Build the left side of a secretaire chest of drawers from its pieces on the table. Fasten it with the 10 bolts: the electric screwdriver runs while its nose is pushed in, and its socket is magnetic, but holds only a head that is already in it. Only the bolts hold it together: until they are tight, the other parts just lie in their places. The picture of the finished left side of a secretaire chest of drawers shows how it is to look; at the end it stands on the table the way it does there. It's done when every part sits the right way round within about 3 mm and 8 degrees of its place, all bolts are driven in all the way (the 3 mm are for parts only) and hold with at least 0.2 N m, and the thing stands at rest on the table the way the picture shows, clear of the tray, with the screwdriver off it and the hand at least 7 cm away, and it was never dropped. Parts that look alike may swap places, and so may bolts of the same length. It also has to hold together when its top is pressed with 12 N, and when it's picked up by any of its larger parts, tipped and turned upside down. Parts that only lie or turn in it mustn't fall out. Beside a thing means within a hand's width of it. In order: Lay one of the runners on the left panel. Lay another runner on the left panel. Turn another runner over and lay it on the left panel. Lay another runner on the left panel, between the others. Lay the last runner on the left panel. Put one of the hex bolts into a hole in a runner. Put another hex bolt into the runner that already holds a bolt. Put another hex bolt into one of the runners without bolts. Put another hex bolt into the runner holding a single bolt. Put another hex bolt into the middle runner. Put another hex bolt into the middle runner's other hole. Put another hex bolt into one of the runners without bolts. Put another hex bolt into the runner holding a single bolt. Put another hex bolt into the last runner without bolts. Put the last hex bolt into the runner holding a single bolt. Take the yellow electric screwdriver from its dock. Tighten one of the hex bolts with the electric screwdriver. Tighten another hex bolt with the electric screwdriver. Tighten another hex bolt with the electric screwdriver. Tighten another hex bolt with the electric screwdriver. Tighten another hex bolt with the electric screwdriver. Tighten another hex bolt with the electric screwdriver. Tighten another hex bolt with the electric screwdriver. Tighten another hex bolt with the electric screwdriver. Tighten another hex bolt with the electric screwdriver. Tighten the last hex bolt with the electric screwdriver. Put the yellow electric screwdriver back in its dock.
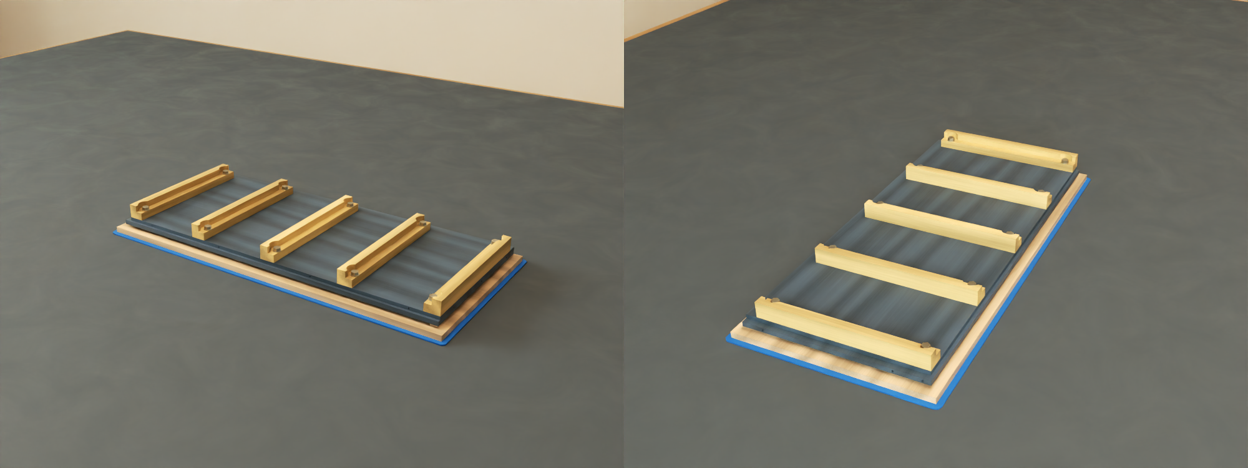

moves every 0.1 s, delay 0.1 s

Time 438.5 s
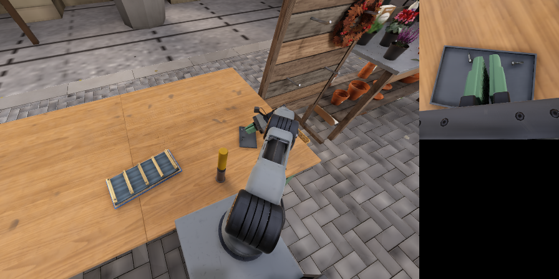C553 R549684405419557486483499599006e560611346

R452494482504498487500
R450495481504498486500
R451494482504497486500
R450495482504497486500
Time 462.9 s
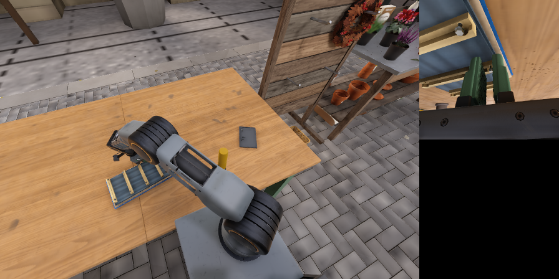C553 R424686361530594516458498591012e465588316

R527488509486508506500
R536493512481511509500
R541496515479513513500
R542497516479514516500
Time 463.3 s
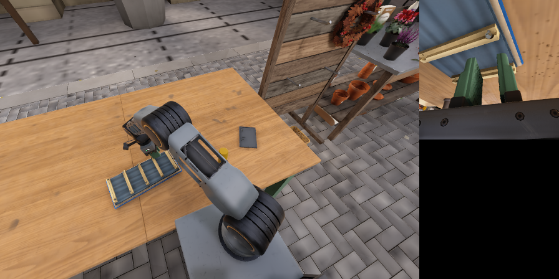C553 R437682365520598491470515594022e474582322

R542498515482515517500
R542498515485517519500
R542497516487518520500
R541496516490518521500
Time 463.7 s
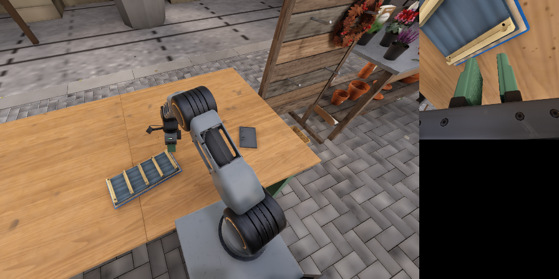C553 R454681372488593465486533593022e490578334

R542498517494519521500
R544499518497521521500
R543499519499522519500
R542498521501523518500
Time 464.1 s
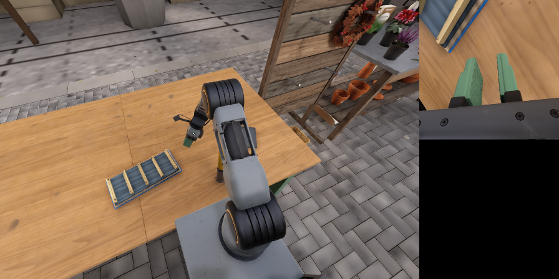C553 R472680379451581467502539592022e508576341

R542498521504523517500
R543499521506525515500
R543500522507526513500
R542500522508526510500
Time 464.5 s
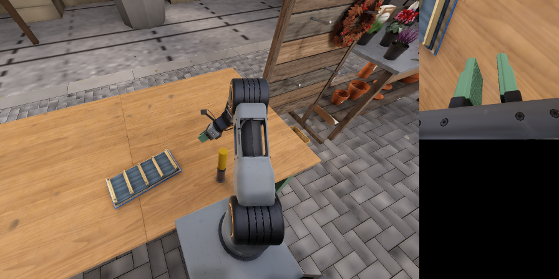C553 R490679389426567495526536590022e525576343

R543501522509526508500
R545500523509528506500
R545501523509528504500
R545501522509528501500
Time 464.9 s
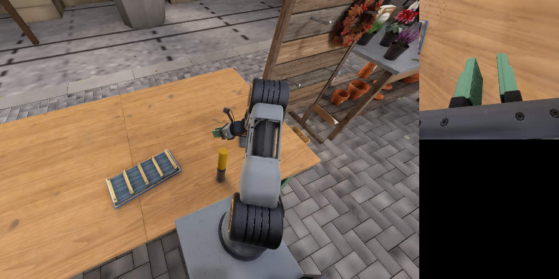C553 R509679399424556533556529578022e538576343

R545501520507529499500
R546502520506530498500
R545503519505529496500
R545504519504528495500
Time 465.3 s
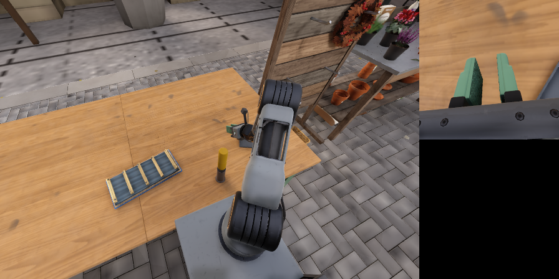C553 R529680407446552567584522550022e546576341

R541505518503526495500
R534507516502522495500
R523508511500516496500
R512509507500509497500
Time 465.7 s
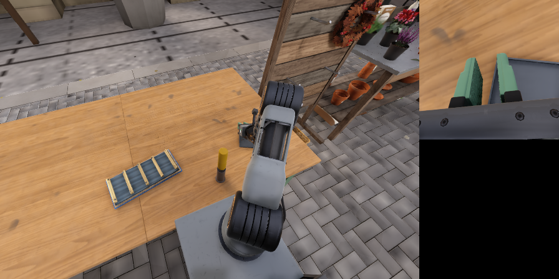C553 R545682414476552582597514519022e548578341

R504508504500504499500
R500506502
R499503501
hold
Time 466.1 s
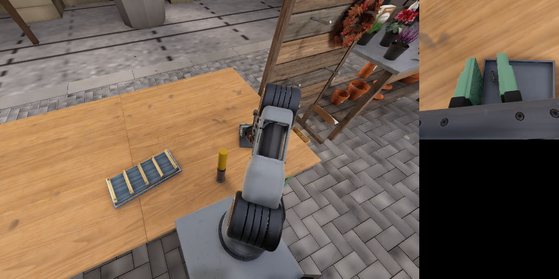C553 R548685416482553583598512514022e547581343

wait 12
R500500500500500500488
hold
hold
R500501500
hold
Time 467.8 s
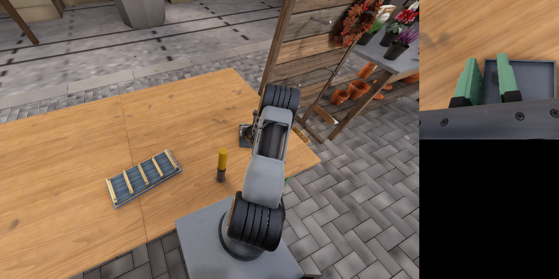C553 R547686416482552583598512514020e547581343

R500504500
R500508500
R500509500
R500506500
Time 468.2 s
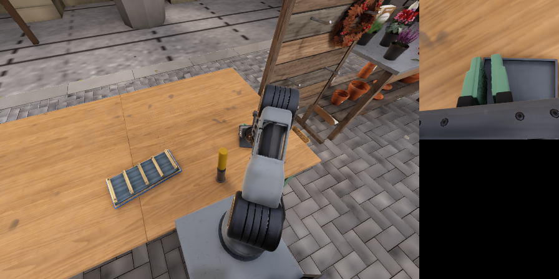C553 R547687416482552583598512514010e548583344

hold
R500501500500500500490
R500500500
hold
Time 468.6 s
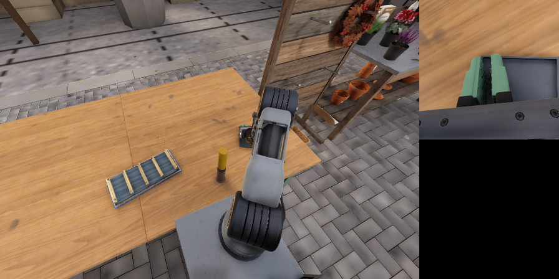C553 R547689416482552583598512514010e548584344

hold
hold
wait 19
R499496499500499500500
R497491499500498500500
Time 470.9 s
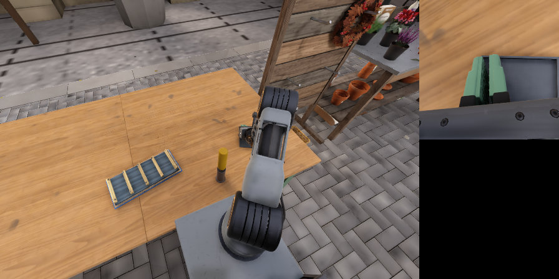C553 R547689416482552583598513514006e548584344

R490487495499494502500
R481485491498488504500
R470486486496481505500
R460489481495476506500
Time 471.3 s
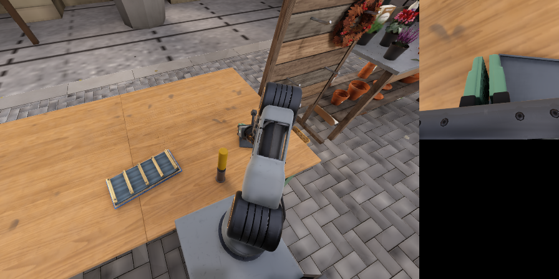C553 R542683413470553579595516525006e547579342

R455493477493472506500
R454495475491471506500
R455495474489471504500
R454494473488471502500
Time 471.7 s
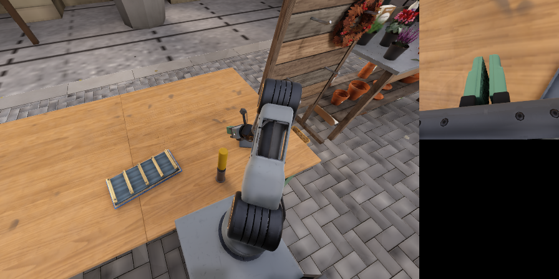C553 R523680403439557555577528557006e545575341

R455495472488471499500
R457496470488472497500
R458497469487472494500
R459497469487472492500
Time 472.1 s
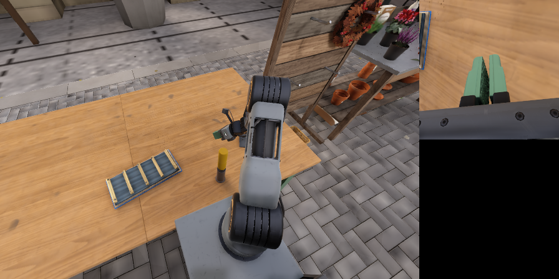C553 R504678391426565515550538578006e537573341

R459497469489473490500
R459497469490474487500
R461499469492475485500
R462500470494476483500
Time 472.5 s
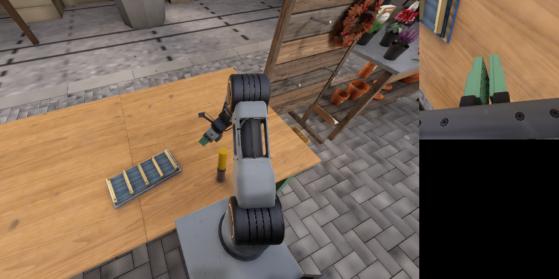C553 R487677377439576477525545586006e524570340

R463500469497476481500
R464500469500477481500
R464502469503478480500
R464504470505479480500
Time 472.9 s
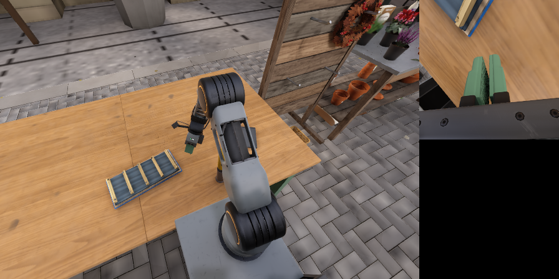C553 R472678364474588460507543590006e506568335

R463503470509479481500
R463502470512480482500
R464502472515481483500
R465503474517481485500
